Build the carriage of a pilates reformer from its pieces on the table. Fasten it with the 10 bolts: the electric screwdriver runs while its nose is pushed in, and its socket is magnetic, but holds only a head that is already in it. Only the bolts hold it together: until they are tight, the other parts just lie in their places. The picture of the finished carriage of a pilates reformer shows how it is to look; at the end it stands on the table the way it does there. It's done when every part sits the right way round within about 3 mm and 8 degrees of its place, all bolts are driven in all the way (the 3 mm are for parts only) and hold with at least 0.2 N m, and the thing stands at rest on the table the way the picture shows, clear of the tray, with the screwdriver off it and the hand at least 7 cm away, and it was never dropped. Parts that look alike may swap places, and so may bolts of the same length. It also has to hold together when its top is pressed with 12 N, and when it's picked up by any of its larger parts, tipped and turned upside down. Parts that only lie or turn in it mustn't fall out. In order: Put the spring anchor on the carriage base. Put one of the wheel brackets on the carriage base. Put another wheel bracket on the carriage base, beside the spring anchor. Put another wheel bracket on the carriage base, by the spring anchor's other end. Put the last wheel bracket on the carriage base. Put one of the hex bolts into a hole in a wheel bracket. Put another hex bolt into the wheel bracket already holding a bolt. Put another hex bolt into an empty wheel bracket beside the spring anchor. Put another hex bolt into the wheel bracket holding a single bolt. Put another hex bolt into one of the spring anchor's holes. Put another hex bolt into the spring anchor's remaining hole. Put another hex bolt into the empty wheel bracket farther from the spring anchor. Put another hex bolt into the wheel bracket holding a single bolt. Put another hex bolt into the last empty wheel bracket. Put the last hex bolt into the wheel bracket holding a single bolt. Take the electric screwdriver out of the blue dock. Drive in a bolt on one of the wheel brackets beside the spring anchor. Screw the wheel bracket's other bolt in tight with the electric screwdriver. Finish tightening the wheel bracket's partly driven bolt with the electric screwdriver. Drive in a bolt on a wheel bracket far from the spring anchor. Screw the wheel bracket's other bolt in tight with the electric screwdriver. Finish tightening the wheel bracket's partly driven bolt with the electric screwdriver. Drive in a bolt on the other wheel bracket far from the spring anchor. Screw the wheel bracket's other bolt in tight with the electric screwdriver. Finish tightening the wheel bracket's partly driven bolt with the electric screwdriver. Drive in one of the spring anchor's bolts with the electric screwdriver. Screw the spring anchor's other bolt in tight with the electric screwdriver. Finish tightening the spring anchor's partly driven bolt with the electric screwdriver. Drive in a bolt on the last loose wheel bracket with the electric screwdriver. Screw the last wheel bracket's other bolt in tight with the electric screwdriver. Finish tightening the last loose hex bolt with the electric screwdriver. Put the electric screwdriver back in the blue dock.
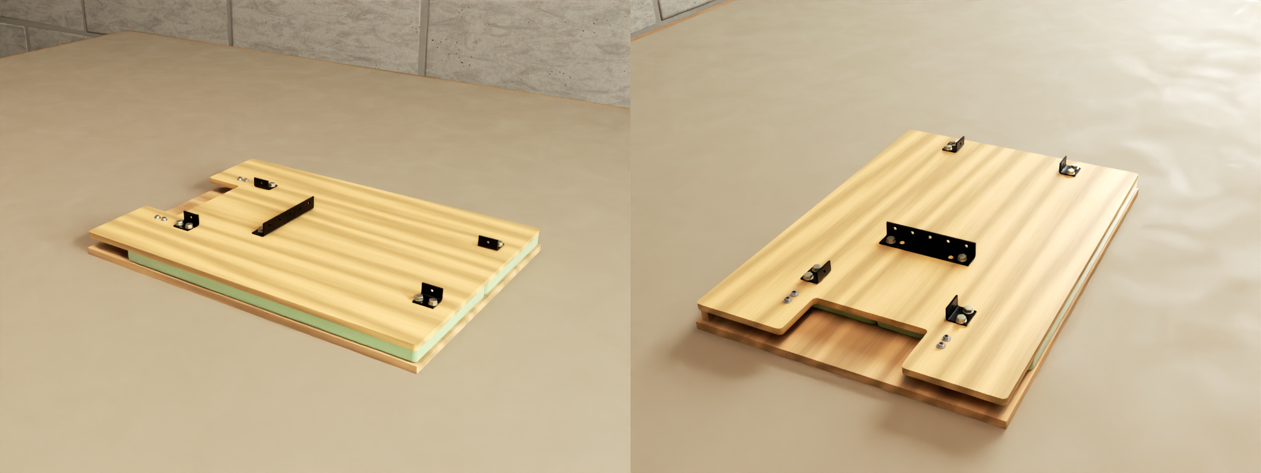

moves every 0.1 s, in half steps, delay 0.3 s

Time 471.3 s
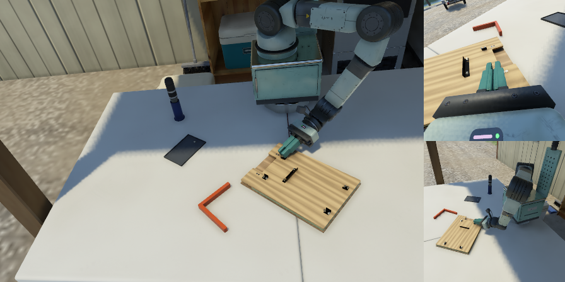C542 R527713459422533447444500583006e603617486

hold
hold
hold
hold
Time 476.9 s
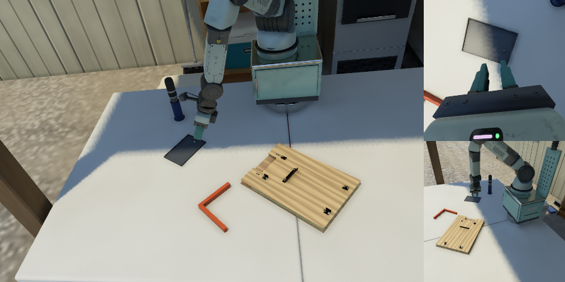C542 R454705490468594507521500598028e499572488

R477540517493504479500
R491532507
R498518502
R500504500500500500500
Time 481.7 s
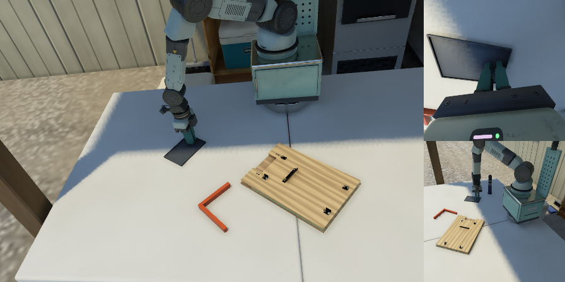C542 R444720499506600498531500595012e471586502

hold
R500502500
R500502500500500500496
hold
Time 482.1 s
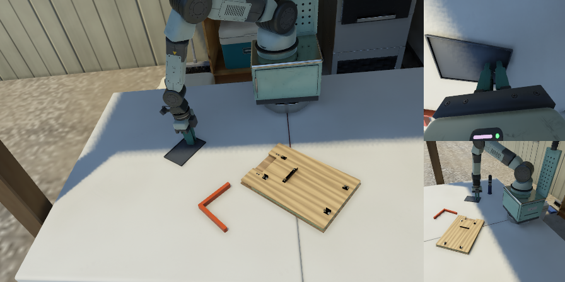C542 R445721499506600498531500595015e471587502

hold
R500500500500500500497
hold
R500502500500500500497
hold
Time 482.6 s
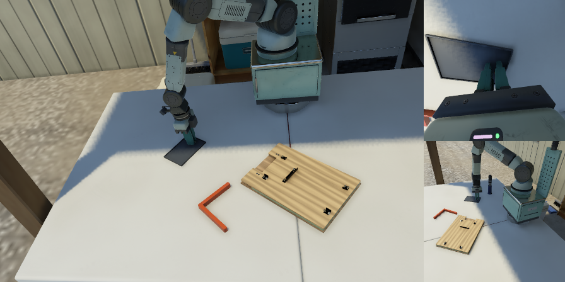C542 R445721499506600498531500595007e471587502

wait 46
R500500502
R500490502
R500478500
R500464498
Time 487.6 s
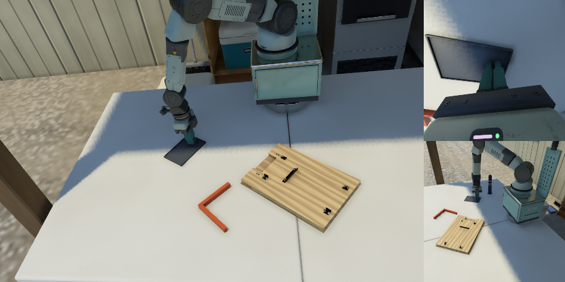C542 R445721499506600498531500595006e471587502

R502456500501500504500
R502464500507500519500
R500476500512500538500
R500478498515498547500
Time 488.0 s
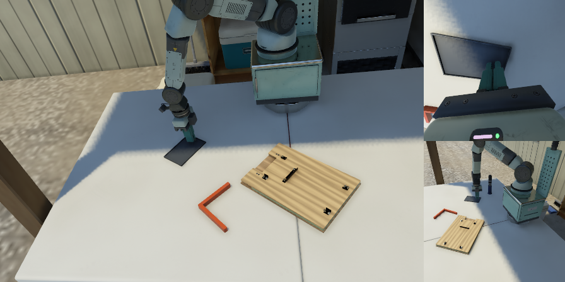C542 R445717499506600498531500595006e473583502

R505474495517498549500
R516472488516498551500
R527472480514496551500e608510420
R545472473514494551500
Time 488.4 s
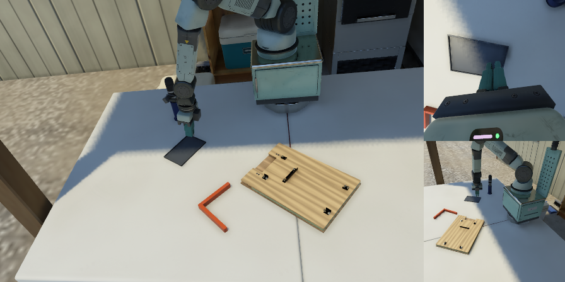C542 R445710499482598506530500595006e484576496

R560474465515492549500
R571478460514492543500
R578482455510492538500
R578488452507490531500
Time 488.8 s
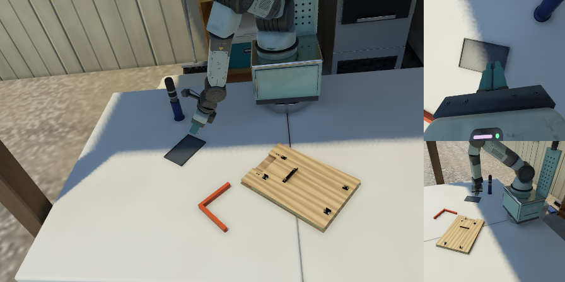C542 R451704495446583515527501596006e507578479

R581490448506490527500
R581492450505490523500
R587496447503490521500
R585498450503490517500
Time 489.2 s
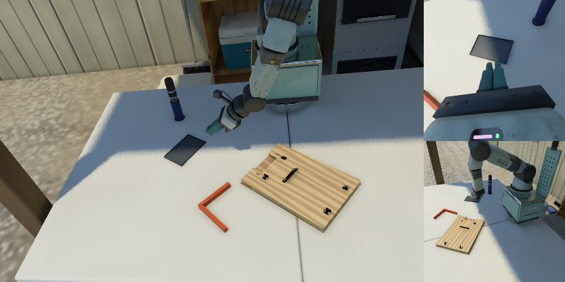C542 R468700485424563516520500598006e541587468

R587500451504490515500
R582500452502490514500
R580502452500490514500
R580504454500490512500
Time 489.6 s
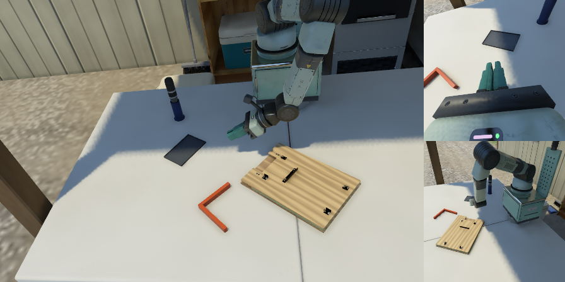C542 R489698472413548510512500599006e563592469

R582504452500490510500
R587506451501490508500
R586508455501490508500
R581522458499492508500
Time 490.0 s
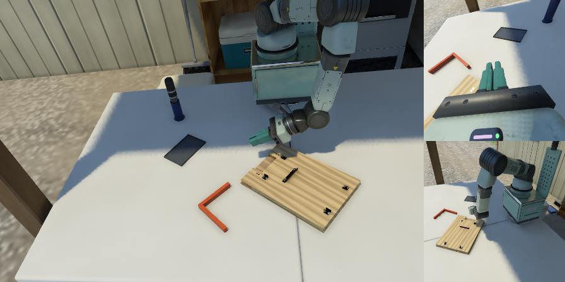C542 R504698463409540505505500600006e572595471

R571536460499494504500
R545542473500496502500
R518540489
R505526497500498500500
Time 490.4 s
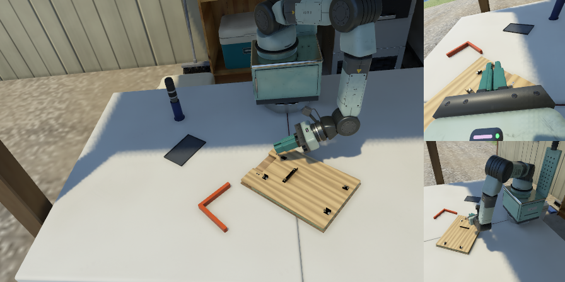C542 R525702452406534498498500600006e583604473

hold
hold
hold
hold
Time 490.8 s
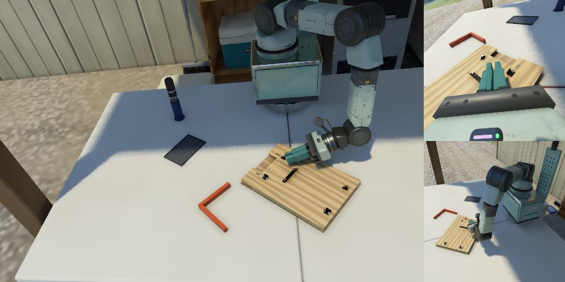C542 R530709449406533497497500600006e584610473

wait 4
R500500502
R498500514
R499498530
R498502536
R499508534
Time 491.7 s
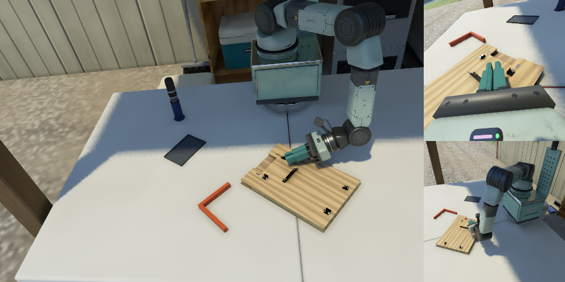C542 R530709450406534497496500600006e584610473

R498512524
R498512514
R499510506
R500508500
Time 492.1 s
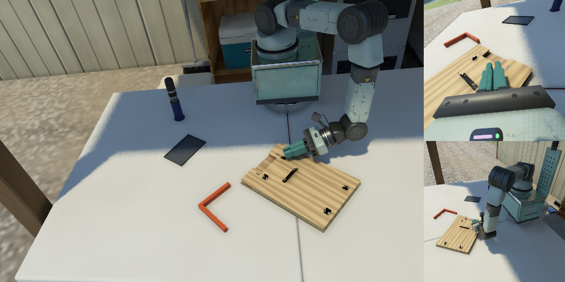C542 R529710457406533496496500600006e586610474

R500506498
R500504500
R500504500
R500502500
